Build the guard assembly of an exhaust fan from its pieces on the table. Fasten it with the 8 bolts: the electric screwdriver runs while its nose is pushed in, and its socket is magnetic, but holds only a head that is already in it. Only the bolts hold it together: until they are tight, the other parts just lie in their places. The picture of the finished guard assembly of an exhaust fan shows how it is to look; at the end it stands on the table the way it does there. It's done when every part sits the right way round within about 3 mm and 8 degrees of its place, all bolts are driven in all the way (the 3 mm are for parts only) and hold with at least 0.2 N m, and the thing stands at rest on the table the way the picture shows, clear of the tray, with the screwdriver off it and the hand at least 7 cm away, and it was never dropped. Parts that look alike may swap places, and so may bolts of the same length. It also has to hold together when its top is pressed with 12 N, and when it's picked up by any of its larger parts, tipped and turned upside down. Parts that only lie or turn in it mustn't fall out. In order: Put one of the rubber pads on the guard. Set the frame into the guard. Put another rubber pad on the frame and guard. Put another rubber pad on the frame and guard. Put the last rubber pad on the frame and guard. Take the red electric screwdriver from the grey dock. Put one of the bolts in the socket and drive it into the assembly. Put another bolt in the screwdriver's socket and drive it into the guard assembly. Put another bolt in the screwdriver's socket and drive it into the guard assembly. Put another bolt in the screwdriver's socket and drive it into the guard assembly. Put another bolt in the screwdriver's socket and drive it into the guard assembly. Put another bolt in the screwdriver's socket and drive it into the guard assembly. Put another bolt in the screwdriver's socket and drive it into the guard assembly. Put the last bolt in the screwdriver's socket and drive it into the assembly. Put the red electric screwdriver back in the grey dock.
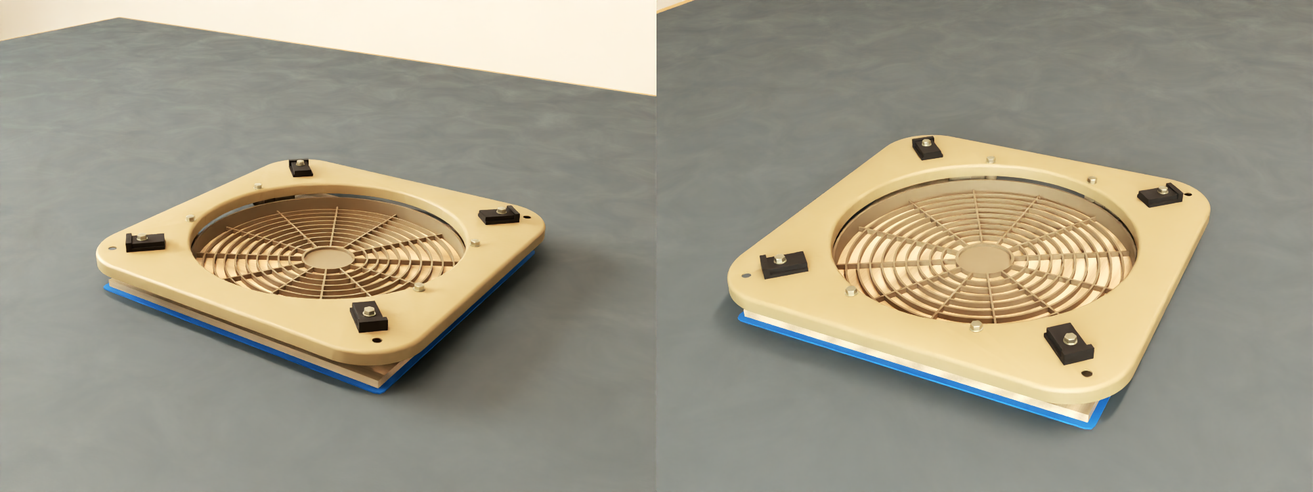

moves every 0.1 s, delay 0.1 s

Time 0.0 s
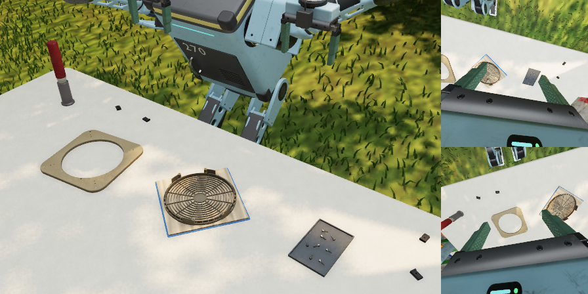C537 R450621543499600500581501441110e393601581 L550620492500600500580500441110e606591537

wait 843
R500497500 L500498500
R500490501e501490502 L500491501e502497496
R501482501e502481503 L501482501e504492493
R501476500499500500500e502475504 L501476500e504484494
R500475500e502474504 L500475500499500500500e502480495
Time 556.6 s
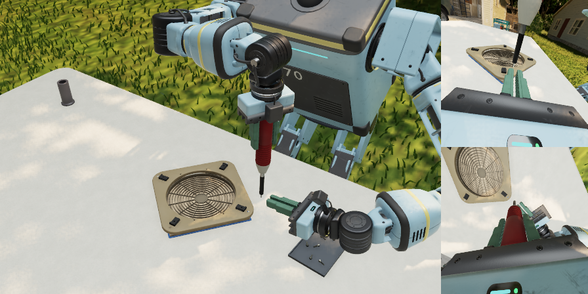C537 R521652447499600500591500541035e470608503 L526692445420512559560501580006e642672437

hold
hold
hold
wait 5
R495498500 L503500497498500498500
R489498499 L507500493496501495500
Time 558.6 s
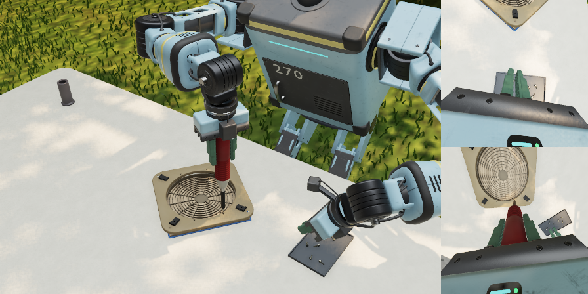C537 R498661445500600500591500541035e458613510 L546696422464586536572501570006e639645422

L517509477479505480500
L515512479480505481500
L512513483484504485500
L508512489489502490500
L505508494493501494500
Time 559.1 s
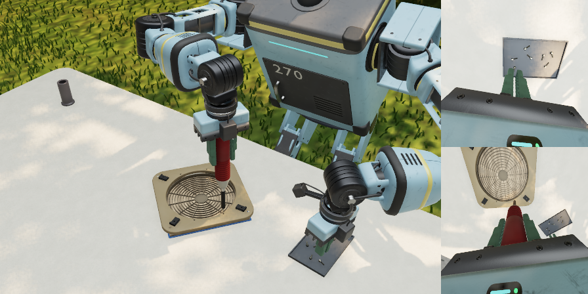C537 R498661445499600500591500541035e458613510 L554701410497600504577500564006e632643420

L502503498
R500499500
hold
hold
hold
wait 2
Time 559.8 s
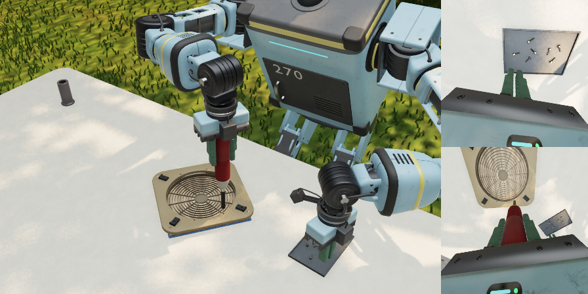C537 R498661445499600500591500541035e458613510 L555703409500600500577500563006e631644420

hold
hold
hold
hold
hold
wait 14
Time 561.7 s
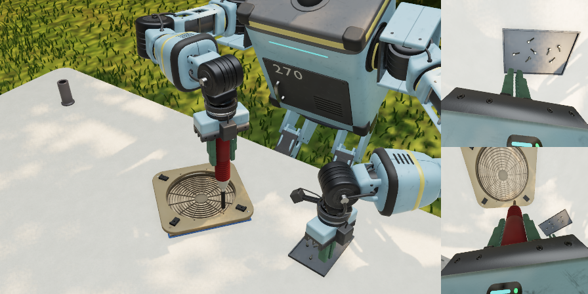C537 R498661445499600500591500541035e458613510 L555703409500600500577500563006e631644420

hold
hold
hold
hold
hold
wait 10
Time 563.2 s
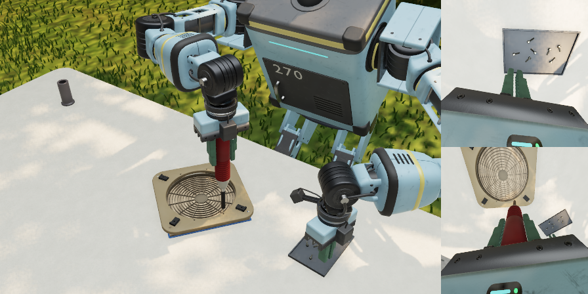C537 R498661445499600500591500541035e458613510 L555703409500600500577500563006e631644420

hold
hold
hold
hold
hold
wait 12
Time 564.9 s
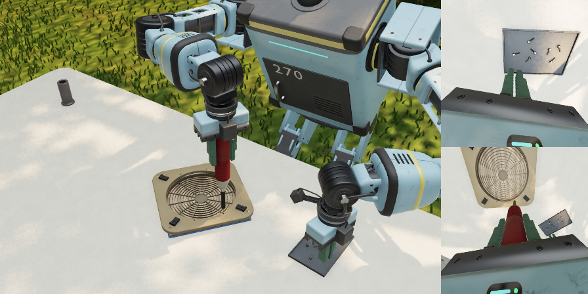C537 R498661445499600500591500541035e458613510 L555703409500600500577500563006e631644420

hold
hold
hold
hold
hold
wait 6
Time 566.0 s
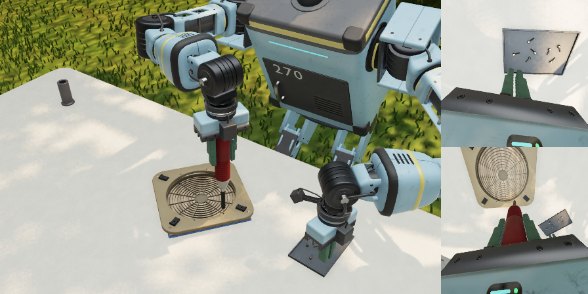C537 R498661445499600500591500541035e458613510 L555703409500600500577500563006e631644420

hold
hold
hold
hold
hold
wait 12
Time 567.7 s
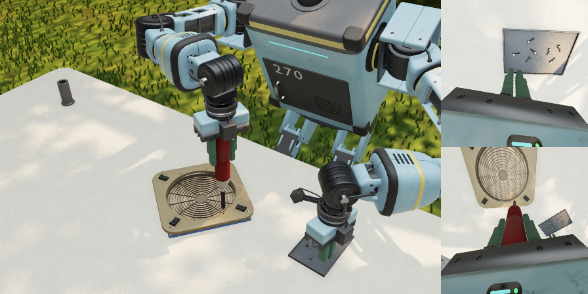C537 R498661445499600500591500541035e458613510 L555703409500600500577500563006e631644420

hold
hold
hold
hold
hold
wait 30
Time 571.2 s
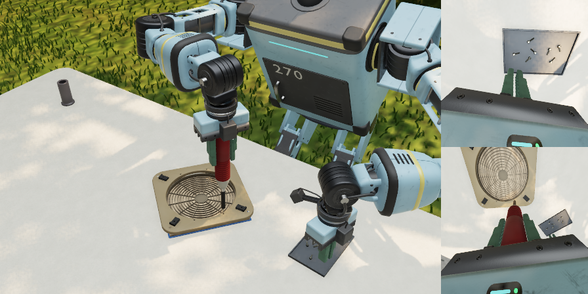C537 R498661445499600500591500541035e458613510 L555703409500600500577500563006e631644420

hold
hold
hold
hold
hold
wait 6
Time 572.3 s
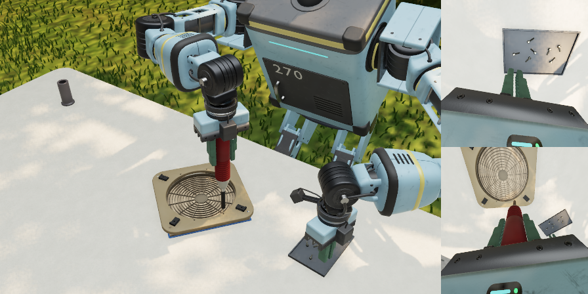C537 R498661445499600500591500541035e458613510 L555703409500600500577500563006e631644420

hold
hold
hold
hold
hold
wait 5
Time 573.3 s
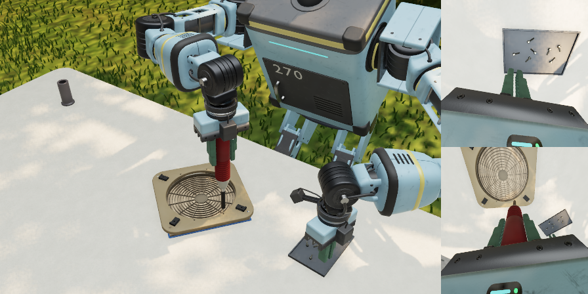C537 R498661445499600500591500541035e458613510 L555703409500600500577500563006e631644420

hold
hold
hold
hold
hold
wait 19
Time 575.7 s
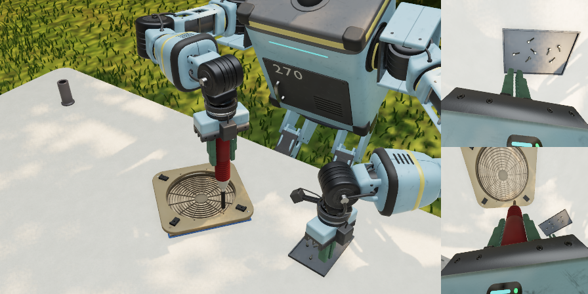C537 R498661445499600500591500541035e458613510 L555703409500600500577500563006e631644420

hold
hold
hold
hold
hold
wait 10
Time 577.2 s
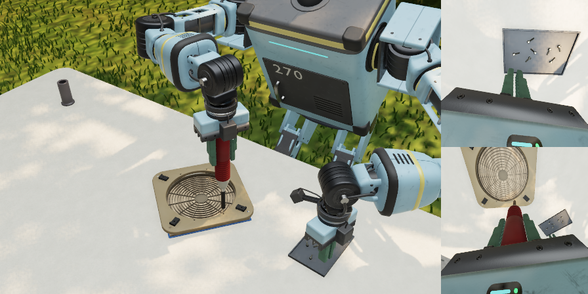C537 R498661445499600500591500541035e458613510 L555703409500600500577500563006e631644420

hold
L500500501500501500503
R500500500 L501500502500503500500e500496499
R500502500 L501499504500507500500
R499503500 L501497507500513500500
R499502500 L501498510500518500500
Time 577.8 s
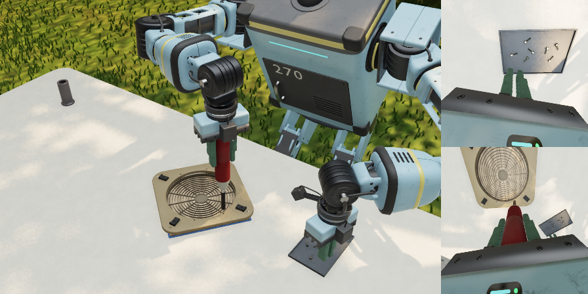C537 R498662445499600500591500541035e458614510 L555702411500600500584500554009e632642419

R500502500 L501500511500521500500
L502502512500522500500
R501501500 L502503510500517500500
R501502501 L501503506500511500500
R500502501 L500502503500506500500
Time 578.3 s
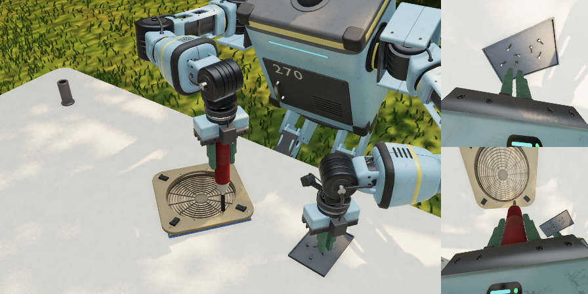C537 R498664445499600500591500541035e458615510 L556703416500600499597500523009e633643420

hold
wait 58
R501499500
R501501500
R501502500
R500501500
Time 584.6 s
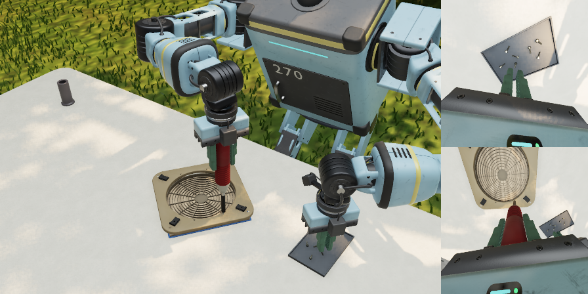C537 R498665445499600500591500541035e458615510 L556704416500600499598500522009e633643420

R500500500
hold
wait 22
R500501500 L501502500
R499504500 L501505501
R499505500 L500508501
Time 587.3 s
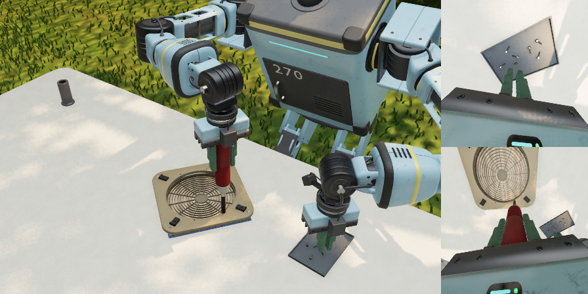C537 R498665445499600500591500541035e458616510 L556704417500600499598500522009e633643420

L500511500500499499500
R500504500 L500511500
L500510500
L500507500
L500504500
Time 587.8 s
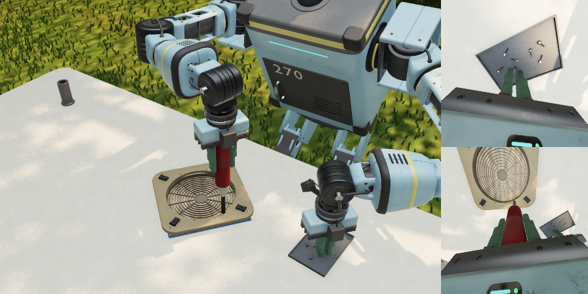C537 R498666445499600500591500541035e457616510 L556709417501600499597499523009e632646420

hold
hold
R500504501 L500500500501500501491
hold
R499504500 L500500499500500500500
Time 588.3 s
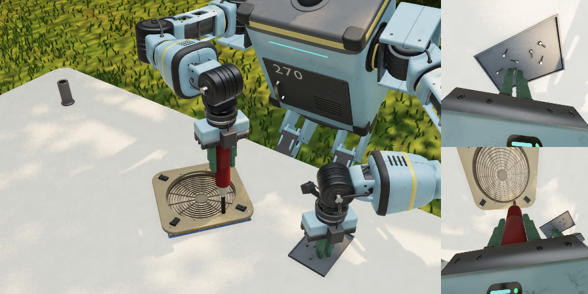C537 R498666445499600500591501541035e457616510 L556710417500600500597500523003e633646421

hold
hold
hold
R500504500
hold
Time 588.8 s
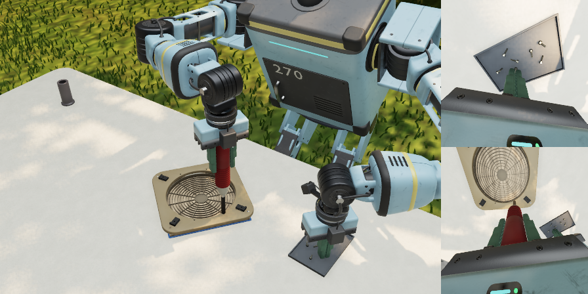C537 R498666445500600500591500541035e457616510 L556710417500600500597500523002e633646421

hold
hold
hold
hold
R500504500
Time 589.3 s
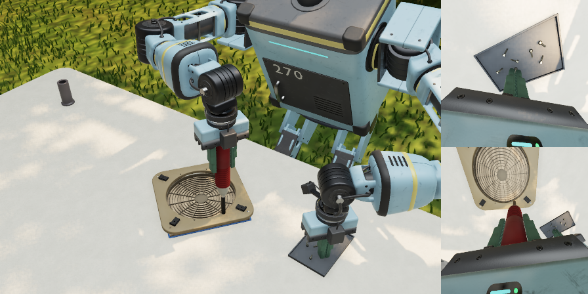C537 R498667445499600500591500541035e457616510 L556710417500600500597500522002e633646421

hold
hold
hold
hold
hold
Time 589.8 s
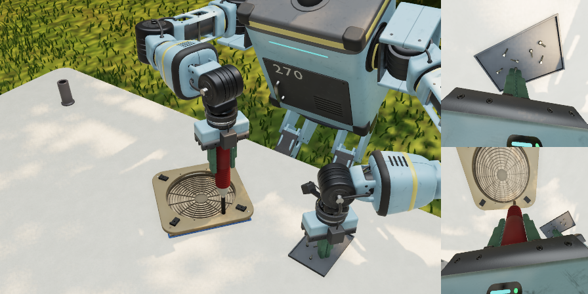C537 R498667445499600500591500541035e457616510 L556710417500600500597500522002e633646421

hold
hold
R501504500
hold
hold
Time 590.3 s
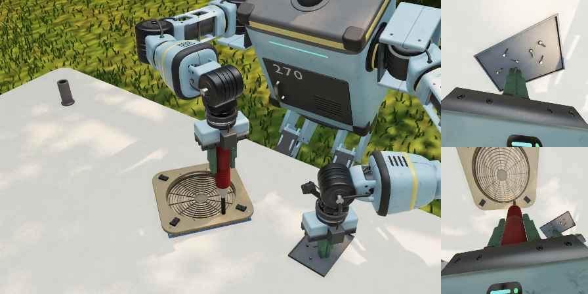C537 R498667445499600500591501541035e458617510 L556710417500600500597500522002e633646421

R500503500
hold
hold
hold
hold
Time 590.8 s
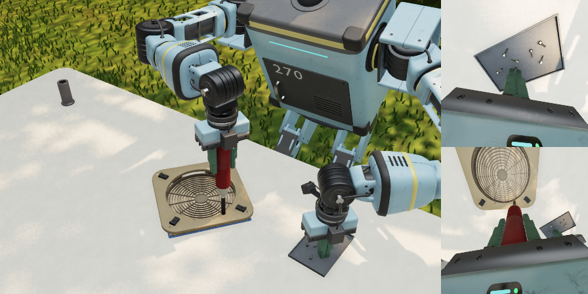C537 R498667445499600500591501542035e458617510 L556710417500600500597500522002e633646421

hold
hold
hold
hold
R499502500
R499499500
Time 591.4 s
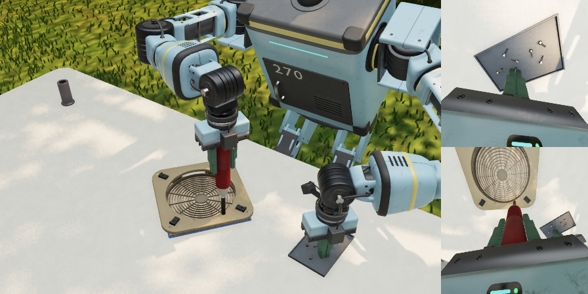C537 R498667445499600500591501541035e457617510 L556710417500600500597500522002e633646421

R499498500
R500499500
hold
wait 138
R500499501 L500499501
R500495501 L498494502503500501500
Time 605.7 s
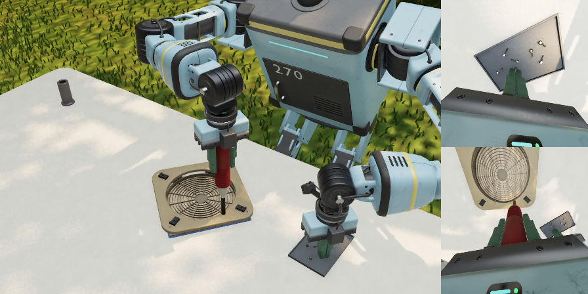C537 R498667445499600500591500541035e457616510 L556710417500600500597500522002e633646421

R501489501 L495488504507500501500e498494497
R507478500 L490483509513500503500
R514472501 L485480515520500505500
R525469502 L480482518526500506500
R535472504 L477487521530500507500
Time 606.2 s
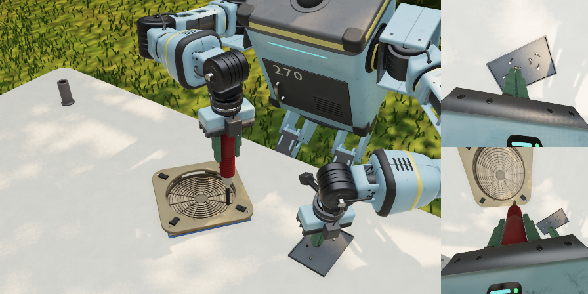C537 R504656446499600500591500541035e461611508 L550701423494595530597499522002e629645419

R541478504 L476490522531500508500
R541485504 L476491521530500508500
R532491503e518491491 L476491520530500508500
R521496502 L475492520530499507500e475520506
R509499501 L475493521530499507500
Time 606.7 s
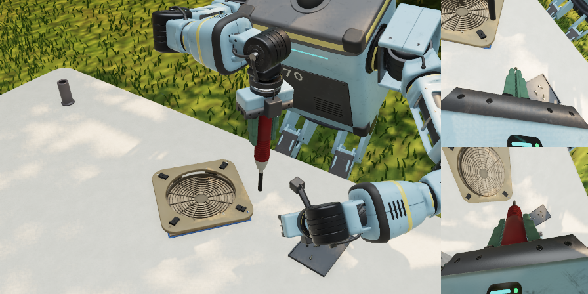C537 R523649448499600500591501541035e471606503 L536696434482561577597500523002e617655421

L475493521530500508500
L476495523529500507500
R500498500 L478495523526500506500
L484496519519500505500
L489497514512499504500
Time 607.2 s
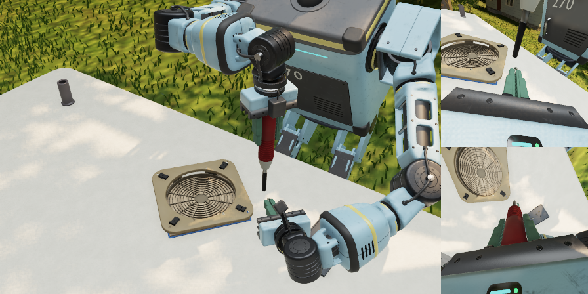C537 R523649448499600500591500541035e471606503 L524693446478514596597500523002e603668429

L495499508506499502500
L499501503502500500500
hold
hold
hold
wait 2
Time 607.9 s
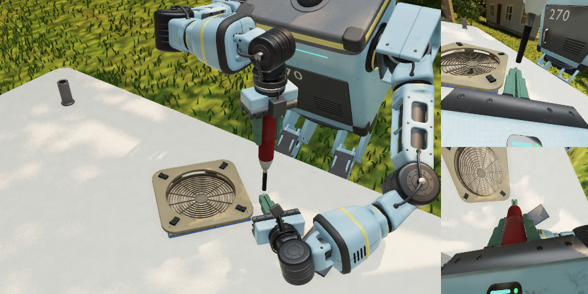C537 R523649448499600500591500541035e471606503 L523693448477509597597500523002e602670430

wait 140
R500502500
R500505500
R499505499
R499504499 L500499500
R500503500500504500500
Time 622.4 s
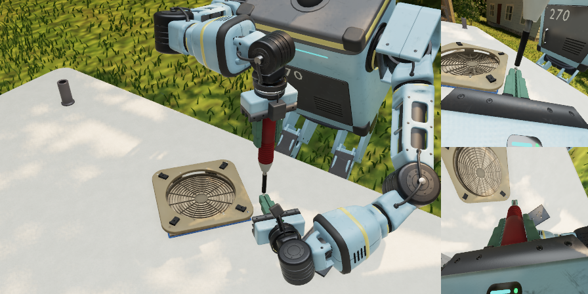C537 R523651447499600500591500541035e471607502 L523693448477509597597500523002e602670430

R500502500500510500500
R500501500500519500500
R500501500500528500500
R501500501500535500500
R501500500500540500500e500495501
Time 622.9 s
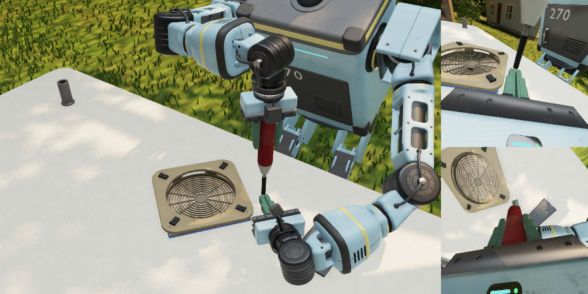C537 R523652447500600501600500507035e471607502 L523693448477509597597500523002e602670430

R501500500500542500500 Le500498498
R500501500500540500500e499495502
R500502501500533500500 L500500500501500500500
R500498500500525500500
R500501501500511500500
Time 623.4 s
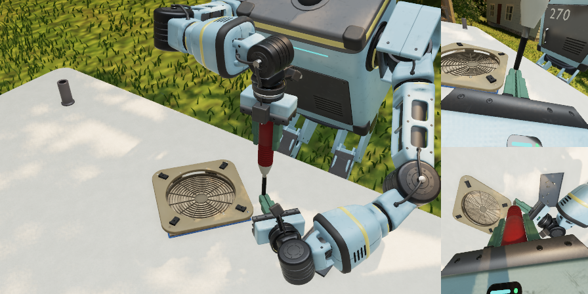C537 R523652447500600500581500441035e471605503 L523692448477509597597501523001e601668430

R500500500500498500500
R500500500500494500500
R500500500500496500500
R500500500500498500500
hold
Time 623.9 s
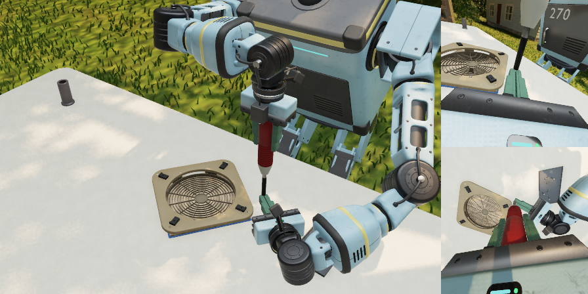C537 R523653447500600500581500441035e470605503 L523693448477509597597501523001e601668430

hold
hold
hold
hold
hold
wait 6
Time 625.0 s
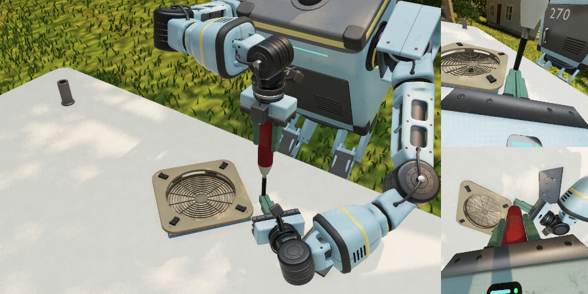C537 R523653447500600501581500441035e470605503 L523693448477509597597501523001e601668430

hold
hold
hold
hold
hold
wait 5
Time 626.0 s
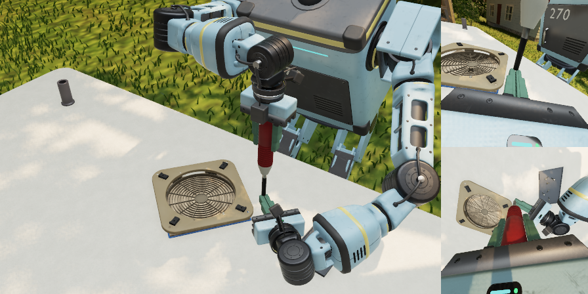C537 R523653447500600501581500441035e470605503 L523693448477509597597501523001e601668430

hold
hold
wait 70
L500500501500500500514
L500500501500500500512
L500500500
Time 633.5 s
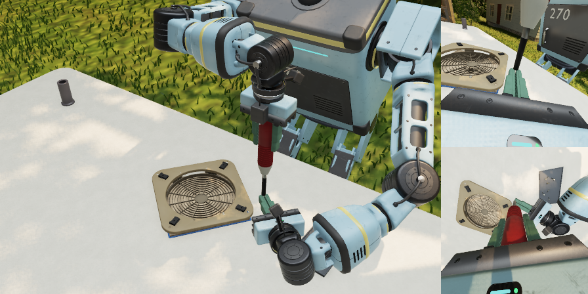C537 R523653447500600501581501441035e470605503 L523693448477509597597501523015e601668430

hold
hold
R500497500 L502500496
R499496501 L504499490499502500500
R493492504 L508499485496507500500
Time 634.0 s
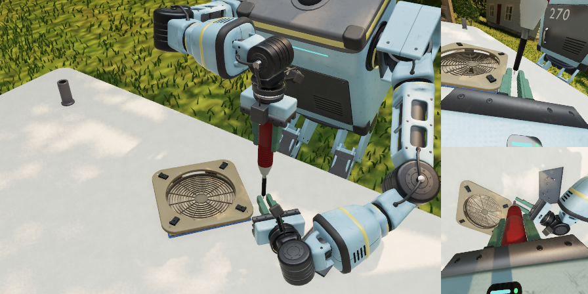C537 R523653447500600501581500441035e470605503 L524693446477509597597500523013e600667429

R487489508 L512499484494513500500
R485489510 L511499488493515499500
R486492510 L510500494494514499500
R486493509e488495511 L510501497494513500500e487486494
R486493509 L509501497494512500500e487476490
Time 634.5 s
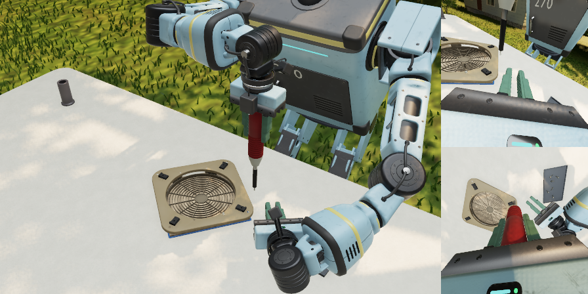C537 R516648452500600500581500441035e463603508 L529692440500519598600501500013e590660428

R485494511 L509500496494513500500e484468490
R482495513 L509500496493514501500e481465493
R479498514 L510502498493515502500e481468497
R479498514 L510501497493515502500e482471500
R476500517 L512501496492517502497e482474501
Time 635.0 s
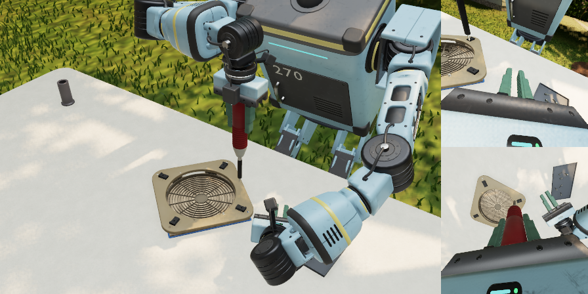C537 R506646458500600500581500441035e455603516 L534693438524531592597502474013e580643425

R467501521 L516501495489523504500
R461503525 L518502494488528506500e490475501
R460506527 L517502494488529507500
R460508527 L516501494488530509500
R461510526e478508537 L516502493490530510500
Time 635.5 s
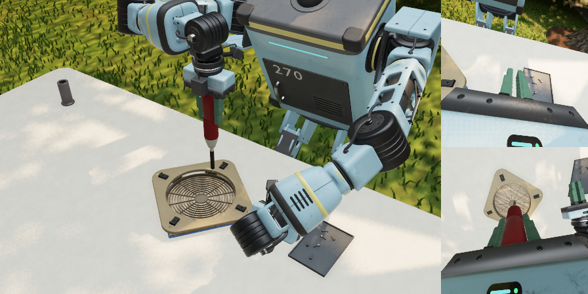C537 R487649471500600500581500441035e440607534 L543694435557552563574502432009e577629424

R463512524 L514502492491530511500
R468515521 L513502493493529512500
R475517517 L512502494494529513500e513476495
R484515512 L511502494495529513500
R491509507 L511502495497529514500
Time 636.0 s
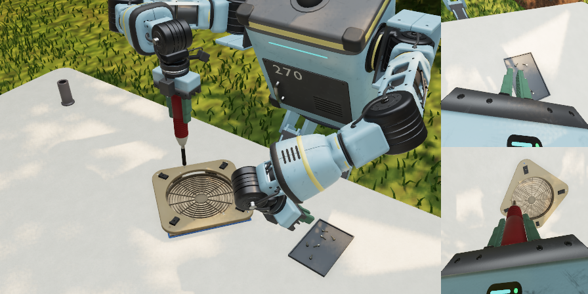C537 R470658483500600500581500441035e432613550 L550695431566573518525501403009e583617421

R496503503 L510502496499529514500e522483494
Re500498501 L509503496501529514500
L509502497502529514500
L508501498503529514500
L509503500505530513500
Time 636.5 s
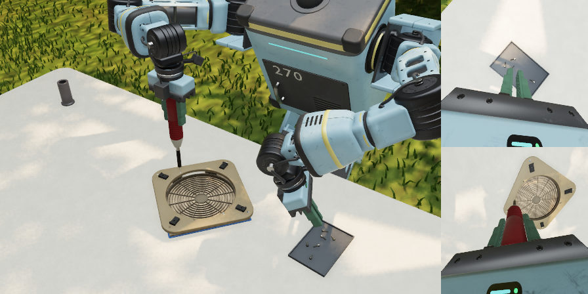C537 R468659484500600501581500441035e432614551 L555696429544589486469501405009e598610418

L508502499507529512500
L508503500508529511500e540499497
L508504501509529510500
L509505503510529509500
L509506504511529508500
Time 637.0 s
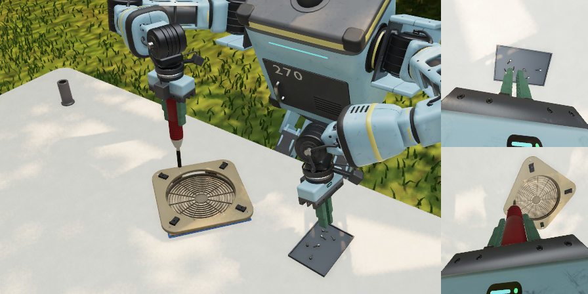C537 R468660484500600501581500441035e432613551 L560698429514598484423501437009e620610417

L509508504512527507500e538515503
L508510503511523506500
L506510502508517504500
L503507501504511502500
L502504501
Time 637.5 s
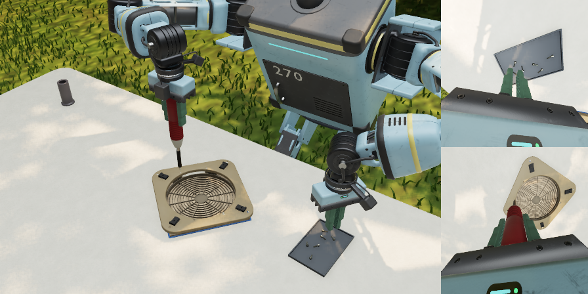C537 R468660484500600501581500441035e432614551 L564703431500600499403500474009e633616418

hold
L500500500500500500500
hold
hold
hold
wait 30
